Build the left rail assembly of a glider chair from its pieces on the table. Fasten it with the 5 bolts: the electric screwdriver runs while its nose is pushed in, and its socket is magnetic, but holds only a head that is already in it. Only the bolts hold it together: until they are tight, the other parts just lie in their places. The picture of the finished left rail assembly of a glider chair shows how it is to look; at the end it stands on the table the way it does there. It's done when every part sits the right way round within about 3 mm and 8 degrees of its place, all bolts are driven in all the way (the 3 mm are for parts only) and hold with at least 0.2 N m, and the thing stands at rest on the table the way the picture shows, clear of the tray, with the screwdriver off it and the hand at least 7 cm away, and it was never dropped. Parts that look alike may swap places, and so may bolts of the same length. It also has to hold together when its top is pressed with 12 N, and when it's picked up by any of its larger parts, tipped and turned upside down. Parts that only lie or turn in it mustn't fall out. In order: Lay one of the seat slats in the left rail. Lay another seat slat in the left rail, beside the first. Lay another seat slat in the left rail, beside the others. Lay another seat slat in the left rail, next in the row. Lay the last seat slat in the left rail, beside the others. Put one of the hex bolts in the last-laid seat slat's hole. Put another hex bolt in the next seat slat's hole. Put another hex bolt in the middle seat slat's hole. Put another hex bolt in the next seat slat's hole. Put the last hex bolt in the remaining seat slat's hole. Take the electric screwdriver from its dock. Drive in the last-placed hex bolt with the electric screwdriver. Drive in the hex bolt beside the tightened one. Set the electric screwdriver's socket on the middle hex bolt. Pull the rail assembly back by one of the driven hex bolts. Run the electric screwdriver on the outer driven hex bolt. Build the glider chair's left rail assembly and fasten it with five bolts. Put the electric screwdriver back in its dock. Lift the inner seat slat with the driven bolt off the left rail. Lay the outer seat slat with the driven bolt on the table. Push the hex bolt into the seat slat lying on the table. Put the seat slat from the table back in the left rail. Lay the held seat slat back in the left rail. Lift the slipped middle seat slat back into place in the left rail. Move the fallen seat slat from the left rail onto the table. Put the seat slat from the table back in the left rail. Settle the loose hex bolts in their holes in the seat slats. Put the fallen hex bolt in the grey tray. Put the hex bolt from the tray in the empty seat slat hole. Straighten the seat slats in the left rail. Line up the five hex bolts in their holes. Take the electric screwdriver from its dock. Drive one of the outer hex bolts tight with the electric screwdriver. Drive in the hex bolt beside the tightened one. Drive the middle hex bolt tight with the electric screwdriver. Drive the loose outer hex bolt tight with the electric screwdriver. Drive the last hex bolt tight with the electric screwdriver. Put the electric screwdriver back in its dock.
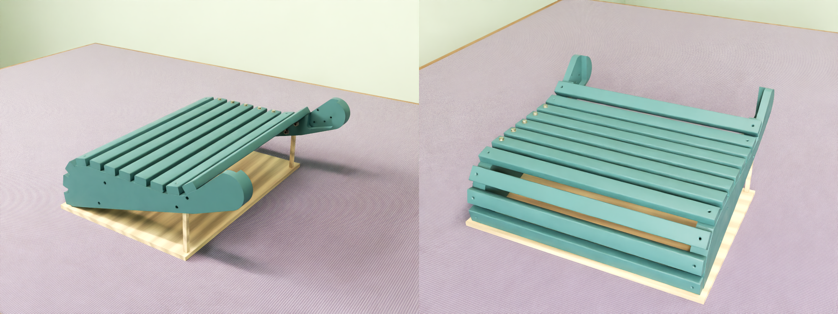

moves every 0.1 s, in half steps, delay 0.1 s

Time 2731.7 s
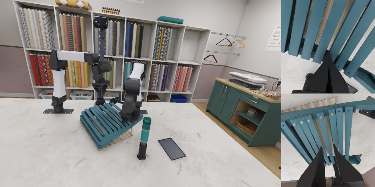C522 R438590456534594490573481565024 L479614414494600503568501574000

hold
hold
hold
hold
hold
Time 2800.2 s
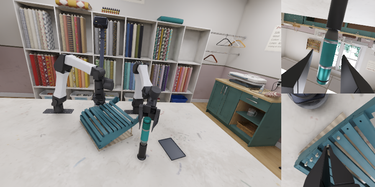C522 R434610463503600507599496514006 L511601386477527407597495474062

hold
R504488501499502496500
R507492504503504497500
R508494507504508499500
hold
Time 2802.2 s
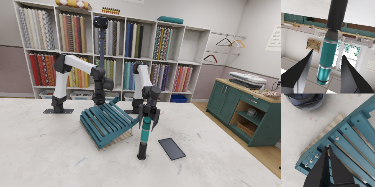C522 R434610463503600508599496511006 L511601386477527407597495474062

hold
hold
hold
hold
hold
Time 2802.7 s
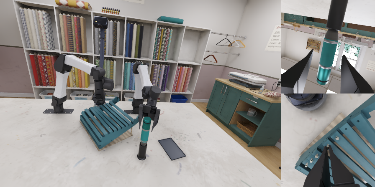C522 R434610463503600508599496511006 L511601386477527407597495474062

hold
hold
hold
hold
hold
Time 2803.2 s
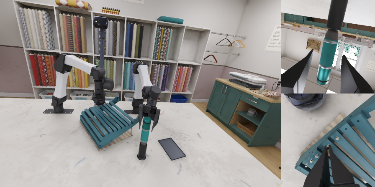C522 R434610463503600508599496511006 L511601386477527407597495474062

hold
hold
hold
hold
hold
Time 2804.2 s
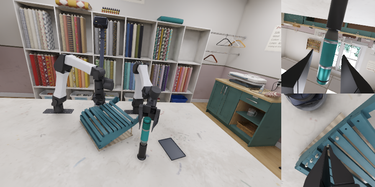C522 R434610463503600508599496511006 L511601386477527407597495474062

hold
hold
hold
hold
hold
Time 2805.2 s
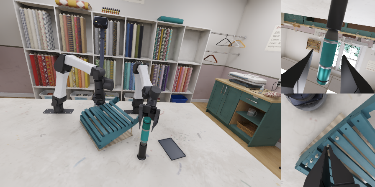C522 R434610463503600508599496511006 L511601386477527407597495474062

R504522501502500507500
R504526501502500509500
R504524501
hold
hold
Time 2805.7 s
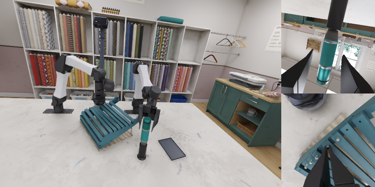C522 R434612463501600508599498511006 L511601386477527407597495474062

hold
hold
hold
hold
hold
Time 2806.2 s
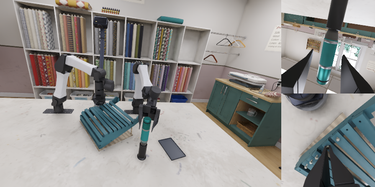C522 R434612463501600508599498511006 L511601386477527407597495474062

hold
hold
hold
hold
hold
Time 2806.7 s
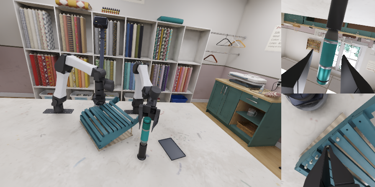C522 R434612463501600508599498511006 L511601386477527407597495474062

hold
hold
hold
hold
hold
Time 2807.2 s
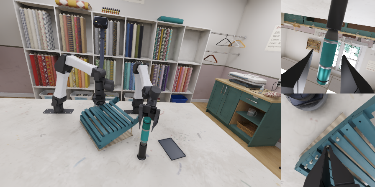C522 R434612463501600508599498511006 L511601386477527407597495474062

hold
hold
hold
hold
hold
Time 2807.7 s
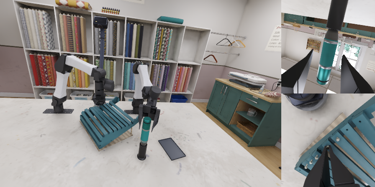C522 R434612463501600508599498511006 L511601386477527407597495474062

hold
hold
hold
hold
hold
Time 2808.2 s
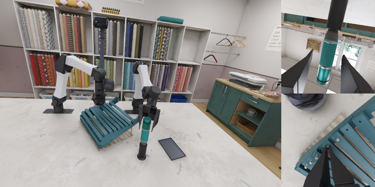C522 R434612463501600508599498511006 L511601386477527407597495474062

hold
hold
hold
hold
hold
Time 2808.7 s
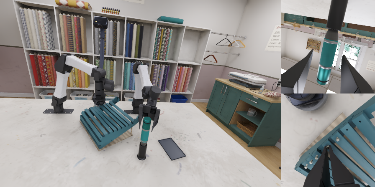C522 R434612463501600508599498511006 L511601386477527407597495474062

hold
hold
R504514499501502504514
R504508499501500502506
R504500501501500498500
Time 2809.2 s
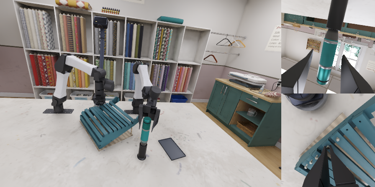C522 R434612463501600508599498511019 L511601386477527407597495474062

R504494501
R502492501
R502480501498500493500
R502464501498500487500
R499446502495500480500
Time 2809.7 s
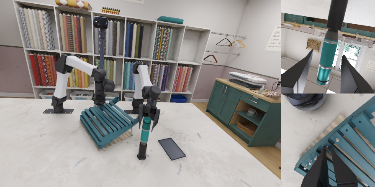C522 R434612463500600509599499511012 L511601386477527407597495474062

R498428501493500473500
R498430501
R497446503495500480500
hold
hold
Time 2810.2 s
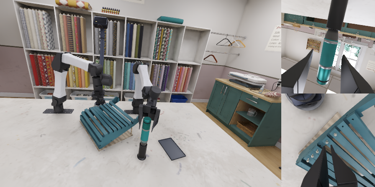C522 R434604463511599506599489511012 L511601386477527407597495474062

hold
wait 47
R496494499499500498504
R489492486495498494500
R480492475493496494500
R465492463492494493500
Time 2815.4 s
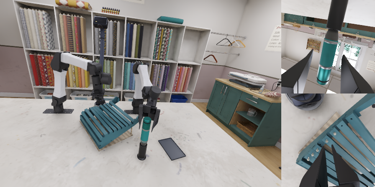C522 R434603463512599506599488511016 L511601386477527407597495474062

R455496455489492495500
R457510454492492500500
R465526465494492507500
R478536477497492510500
R487540486500494513500
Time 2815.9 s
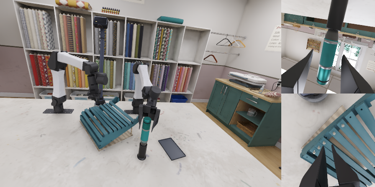C522 R429603458512599504598488513016 L511601386477527407597495474062

R495538490500494513500
R498536491
hold
R498522491500498506500
hold
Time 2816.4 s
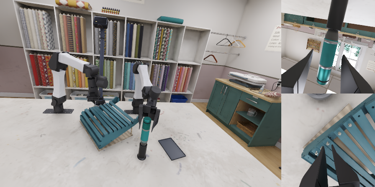C522 R427607457507600505599492515016 L511601386477527407597495474062

hold
hold
hold
hold
R500514494499500504500
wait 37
R501514496501500504500
R502516499502500507500
R504520501
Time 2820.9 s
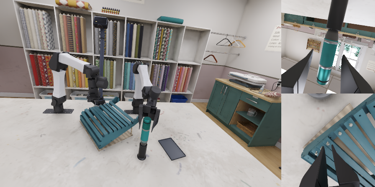C522 R427608457506600505599493515016 L511601386477527407597495474062

R504524501503500509500
R502526501503500509500
R502526499503500509500
R502522499
hold
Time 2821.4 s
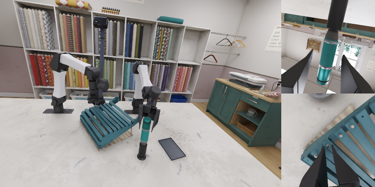C522 R427610457503600506599496516016 L511601386477527407597495474062

R503520497502500507484
hold
hold
hold
hold
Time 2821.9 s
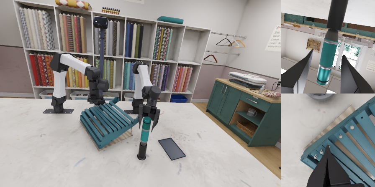C522 R427610457503600508599496515000 L511601386477527407597495474062

hold
hold
hold
hold
hold
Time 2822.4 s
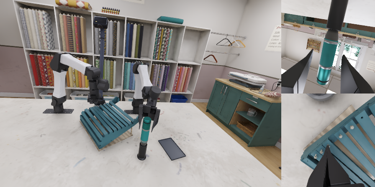C522 R428610457503600508599496515000 L511601386477527407597495474062

hold
hold
hold
hold
hold
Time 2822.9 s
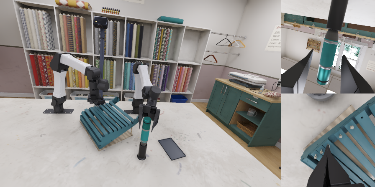C522 R428610457503600508599496515000 L511601386477527407597495474062

hold
hold
hold
hold
hold
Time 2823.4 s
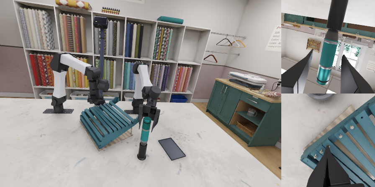C522 R428610457503600508599496515000 L511601386477527407597495474062

hold
hold
hold
hold
hold
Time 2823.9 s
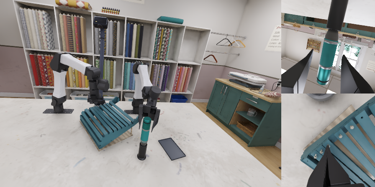C522 R428610457503600508599496515000 L511601386477527407597495474062

hold
hold
hold
hold
hold
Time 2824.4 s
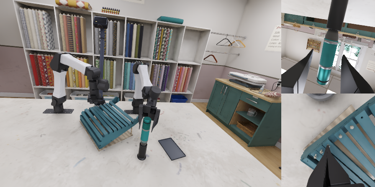C522 R428610457503600508599496515000 L511601386477527407597495474062

hold
hold
hold
hold
hold
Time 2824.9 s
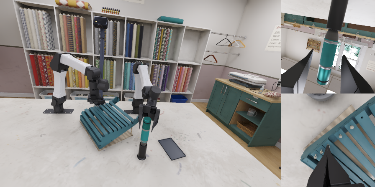C522 R428610457503600508599496515000 L511601386477527407597495474062

hold
hold
hold
hold
hold
